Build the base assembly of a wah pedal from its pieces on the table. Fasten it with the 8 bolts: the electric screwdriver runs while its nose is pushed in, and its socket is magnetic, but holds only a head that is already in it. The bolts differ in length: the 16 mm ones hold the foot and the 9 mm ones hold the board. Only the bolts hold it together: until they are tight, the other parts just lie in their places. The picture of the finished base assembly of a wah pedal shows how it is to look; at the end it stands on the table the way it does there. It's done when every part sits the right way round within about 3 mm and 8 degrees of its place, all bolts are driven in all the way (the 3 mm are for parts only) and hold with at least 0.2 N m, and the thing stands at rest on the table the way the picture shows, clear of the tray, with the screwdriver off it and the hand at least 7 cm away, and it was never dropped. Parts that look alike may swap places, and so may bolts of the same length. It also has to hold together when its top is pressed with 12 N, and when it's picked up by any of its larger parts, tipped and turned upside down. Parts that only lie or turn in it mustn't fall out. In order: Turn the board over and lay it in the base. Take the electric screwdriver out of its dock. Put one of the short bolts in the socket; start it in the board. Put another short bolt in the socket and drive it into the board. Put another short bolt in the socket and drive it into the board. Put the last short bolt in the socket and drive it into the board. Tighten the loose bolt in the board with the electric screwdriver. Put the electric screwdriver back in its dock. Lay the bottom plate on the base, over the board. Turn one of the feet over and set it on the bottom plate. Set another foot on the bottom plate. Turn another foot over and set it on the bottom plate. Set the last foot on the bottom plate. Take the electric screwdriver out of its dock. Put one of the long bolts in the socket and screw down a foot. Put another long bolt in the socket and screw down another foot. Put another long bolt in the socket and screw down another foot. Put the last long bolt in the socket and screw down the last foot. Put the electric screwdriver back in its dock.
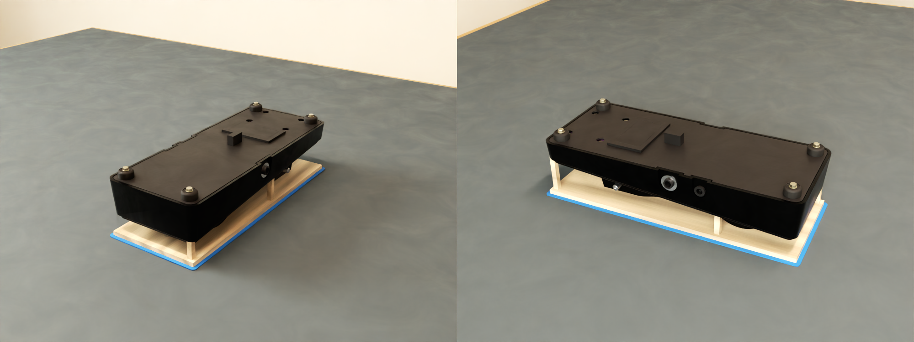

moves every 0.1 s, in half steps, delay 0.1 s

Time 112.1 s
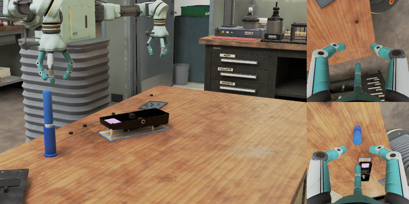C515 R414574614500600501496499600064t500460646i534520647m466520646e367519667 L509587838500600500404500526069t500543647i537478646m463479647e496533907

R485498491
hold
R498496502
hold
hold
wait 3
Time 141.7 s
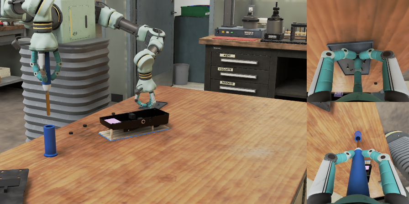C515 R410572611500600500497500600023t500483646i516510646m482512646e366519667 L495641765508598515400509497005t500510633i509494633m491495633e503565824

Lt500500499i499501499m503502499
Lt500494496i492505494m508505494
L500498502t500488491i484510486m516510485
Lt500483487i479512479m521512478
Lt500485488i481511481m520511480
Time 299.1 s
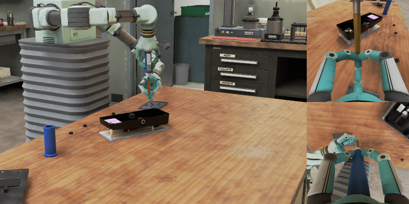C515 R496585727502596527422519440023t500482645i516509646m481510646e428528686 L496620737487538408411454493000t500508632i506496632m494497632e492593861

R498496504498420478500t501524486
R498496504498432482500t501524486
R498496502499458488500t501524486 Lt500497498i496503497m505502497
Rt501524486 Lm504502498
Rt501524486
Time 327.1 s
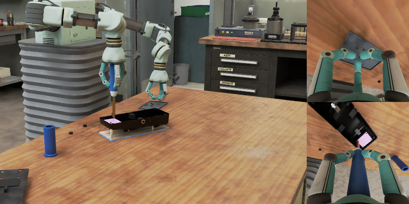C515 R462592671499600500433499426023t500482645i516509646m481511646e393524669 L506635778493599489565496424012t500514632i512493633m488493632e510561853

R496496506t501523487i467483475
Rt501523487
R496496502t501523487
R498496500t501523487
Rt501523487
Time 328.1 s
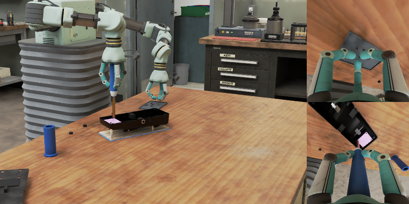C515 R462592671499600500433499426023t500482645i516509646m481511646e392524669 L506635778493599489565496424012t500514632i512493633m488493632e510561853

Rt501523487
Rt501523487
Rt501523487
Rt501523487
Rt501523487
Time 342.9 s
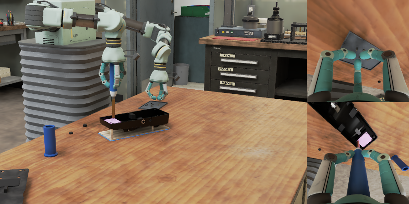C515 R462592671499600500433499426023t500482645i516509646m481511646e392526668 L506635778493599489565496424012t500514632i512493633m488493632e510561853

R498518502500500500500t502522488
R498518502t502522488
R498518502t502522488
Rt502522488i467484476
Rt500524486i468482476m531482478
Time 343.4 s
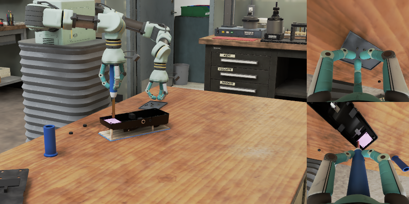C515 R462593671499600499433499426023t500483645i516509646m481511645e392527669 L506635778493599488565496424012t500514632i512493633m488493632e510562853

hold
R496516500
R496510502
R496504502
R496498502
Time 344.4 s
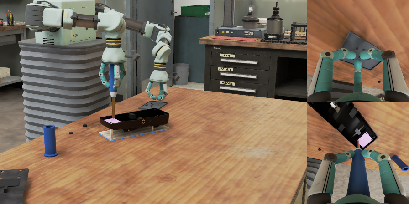C515 R462593671499600500433499426023t500482645i516509646m481511646e392526668 L506636778493599489565496424012t500514632i512493633m488493632e510561853

R498496504
hold
hold
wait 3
R500502502
R500514502
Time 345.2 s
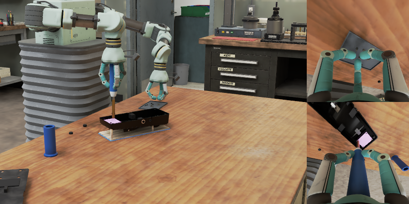C515 R462593671499600499433499426023t500482645i516509646m481511646e392526668 L506635778493599489565496424012t500514632i512493633m488493632e510561853

R498528504
R498538504m532482478
R498540502
R496544500
R496544498
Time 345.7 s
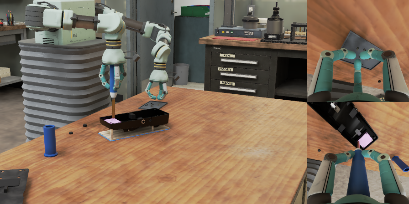C515 R462594671500600499433499426022t500483645i516510646m481511645e393527669 L506635778493599488565496424012t500514632i512493633m488493632e510562853

hold
R494542498
hold
R492540497
hold
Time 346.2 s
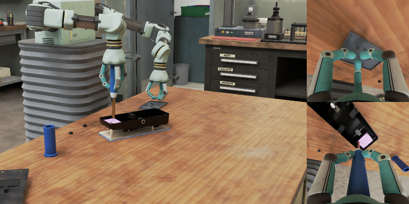C515 R462594671499600499433498426022t500483645i516510646m481511645e393527669 L506635778493599488565496424012t500514632i512493633m488493632e510562853

hold
hold
R494540498
hold
hold
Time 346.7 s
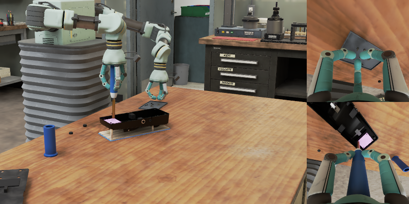C515 R462594671499600499433498426022t500483645i516510646m481511645e393527669 L506635778493599488565496424012t500514632i512493633m488493632e510562853

R492542499
hold
R492540497
hold
hold
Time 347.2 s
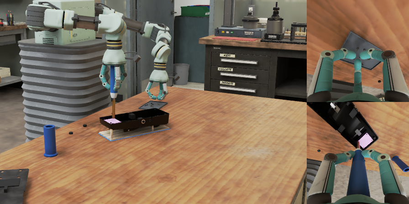C515 R462594671499600498433498426022t500483645i516510646m481511645e393527669 L506635778493599488565496424012t500514632i512493633m488493632e510562853

hold
R492542499
hold
hold
hold
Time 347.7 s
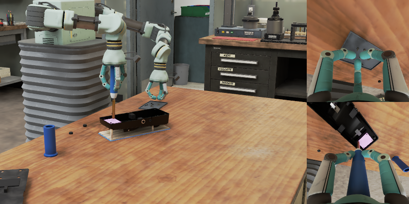C515 R462595671499600499433498426022t500483645i516508646m482513645e393528669 L506635778493599488565496424012t500514632i512493633m488493632e510562853

R494540496i467486477
Rm528477479
hold
Re496534496
hold
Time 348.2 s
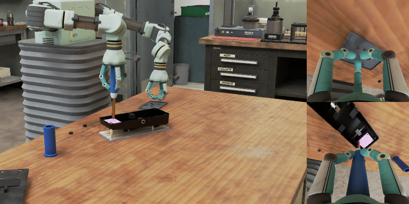C515 R462595672499600499433499426022t500483645i518505645m484516645e393528669 L506635778493599488565496424012t500514632i512493633m488493632e510562853

R492532495
R492520497
R492508497
R494496498
R494488498
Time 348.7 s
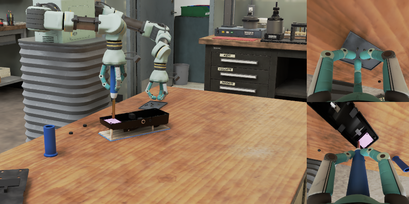C515 R462594671499600500433499425022t500483645i518505645m484515645e393529668 L507636778493599489565496424012t500514632i512493633m488493632e509561853

R494480499
R494476501
R496470502
R498460504
R498458504
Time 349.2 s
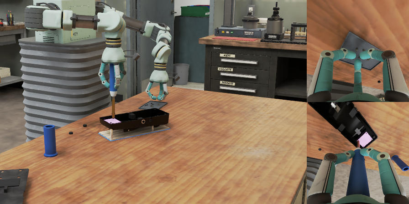C515 R462591671499600500433499426022t500483645i518504645m484515645e391526668 L506635778493599489565496424012t500514632i512493633m488493632e510561853

R500466504
hold
hold
hold
hold
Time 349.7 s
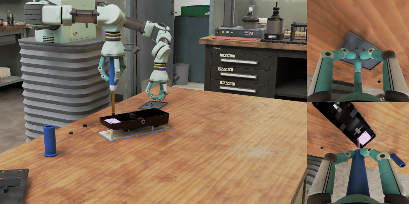C515 R462586671499600500433499426022t500483645i518504645m484515645e391525668 L506635778493599489565496424012t500514632i512493633m488493632e510561853

R498494504
hold
hold
hold
hold
hold
hold
hold
hold
hold
hold
hold
hold
hold
Rt500524485
hold
hold
hold
hold
hold
hold
hold
hold
hold
hold
hold
Rm529479478
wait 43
L500500504
L500506504500502500500
L498510504
L498512504500504500500
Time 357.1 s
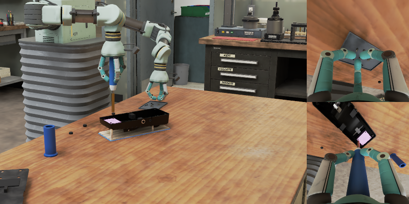C515 R461586671499600500433499426022t500483645i518504645m484515645e391524668 L507637778493599489565496424012t500514632i512493633m488493632e509561853

L498512504
L498512504498504498500
L498510502
L498508502
L500506502500500500500
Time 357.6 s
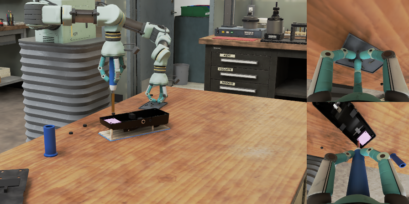C515 R461586671499600500433499426022t500483645i518504645m484515645e391524668 L506639778494599488563495422012t500514632i512493633m488493632e509563853

L500506502
L498506502
L498506502
Ri467487477 L498506502
L500506504
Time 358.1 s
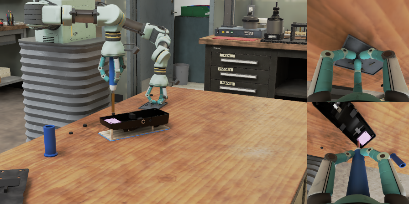C515 R461586671499600500433499426022t500483645i518504645m484515645e391524668 L506641778493599489563495422011t500514632i512493632m488493632e508564853

L500496502
L500496504
hold
hold
hold
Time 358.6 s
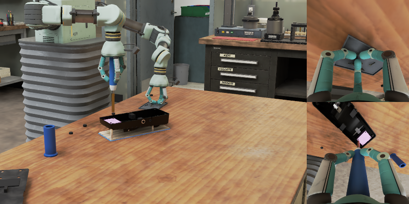C515 R461586671499600500433499426022t500483645i518504645m484515645e391524668 L506641778493599489563495422011t500514633i511493632m488493632e508564853

hold
Li501499501
hold
Lt500495500i497502501m504502500
hold
Lt500495500i496502500m504503500
Lt500495500i495503500m504503500
Lt500495500i500500499m504503500
Li501500500m504502500
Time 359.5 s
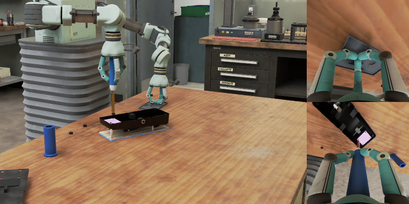C515 R462586671499600500433499426022t500483645i518504645m484515645e391524668 L506641778493599489563495422001t500507633i507496633m492495633e508564853

Lt500497497i495503496m504503496
hold
L498496504t500496496i493504496m505504495
L498492504
L498486504t500495498
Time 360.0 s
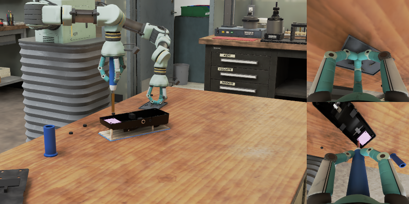C515 R461586671499600500433499426022t500483645i518504645m484515645e391524668 L506641778493599489563495422000t500507633i507495633m493496633e508564853

L500480502
L500476502i494504496
L500470502t500496497i494505496
L500474502
L500482502
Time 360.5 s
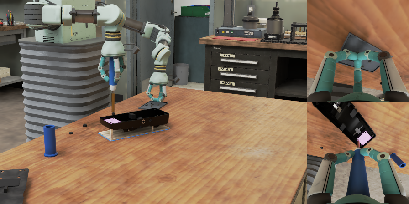C515 R461586671499600500433499426022t500483645i518504645m484515645e391524668 L506637778493599489563495422000t500506633i507495633m493496632e509561854

hold
hold
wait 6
R500488504 L498494502498502500500
R499480506500502500500 L496488500496504500500i494505495
R507470517502510500500 L495482494490514499500
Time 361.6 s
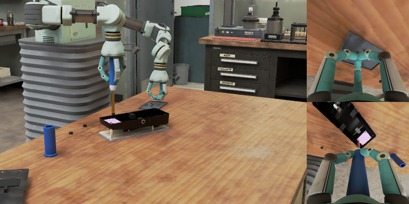C515 R462586671499600500433499426022t500483645i518504645m484515645e391524668 L506635778493599488563495422000t500507633i507496633m493496632e510561854

R513464531504522500500 L493476485482526497500
R528462552506538499500 L492476475472540494500
R538464571508554499500 L489476465463554489500
R551472589512566501500 L485476459455564484500
R556478597514576503500 L486476455452570480500
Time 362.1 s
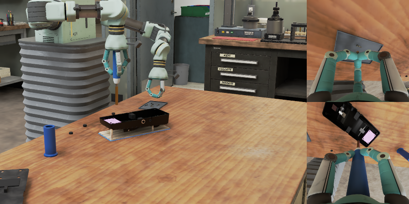C515 R467579680500600504417502444022t500483645i518504645m484515645e397522670 L505631772492596473540478411000t500507633i507496633m493496632e508564859

R562484602516580505500 L484478452448570474500i495506495
R562486604516582505500 L486478453448568470500
R551488589514568505500 L480480452454556472500e497504510
R533490561510546503500 L481484462470538479500e523440486
R517492536506526502500 L490490481481520486500e543380471
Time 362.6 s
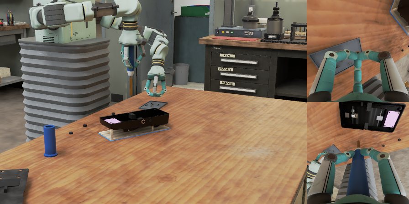C515 R480577700501599514400502496022t500483645i518504645m484515645e411526675 L501627761489583445489444418000t500507633i507496633m494496632e507567863

R510494521504516500500 L499494494489510491500e541366463
R508494519504514500500 L500494498491508493500e530378456
R508494519502514500500t501524485 L500494500493510493500e520398452
R508494521502514502500t501524485 L500492500493510493500e511426461
R508496521502514502500t501524485 L498494500491510493500e504458474
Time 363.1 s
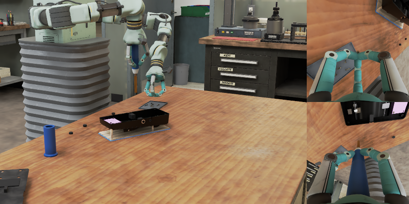C515 R482576705502599516400501510022t500483645i518504645m484515645e414527676 L501625759490579439477439424000t500507633i507496633m494496632e513542855

R508492521504514502500t501524485 L494492496491510493500t500496498
R508492521504514502500t501524485 L493492491491510493500e501490486
R508496521504514502500t501524485 L493498493493510491500i494506495e501494484
R512498527504520502500t501524485 L493496489489514489500
R528490551508538505500t501524485 L490486477476526476500
